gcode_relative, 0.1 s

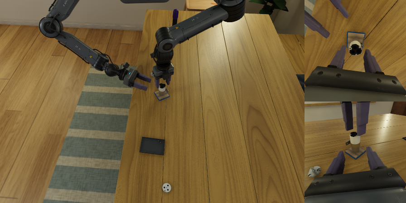R 386 -7 60, 36 91 -20, 93 -34 14, 60. L 419 74 99, 0 0 -100, -33 94 0, 50. Base. Camera 1116 -11 918, -58 3 -81, 5 100 0

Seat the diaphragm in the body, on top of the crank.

T2 G91 G1 X0.1 Y2.5 Z0.0 A0.0 B0.0 C0.0 S9.7
